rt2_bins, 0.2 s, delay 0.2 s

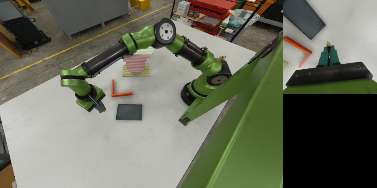R 303 467 852, 0 1 -100, -23 97 1, 9. Camera 28 452 1291, 36 -36 -86, -71 -71 0

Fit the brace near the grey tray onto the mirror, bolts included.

0 134 104 142 128 128 80 237
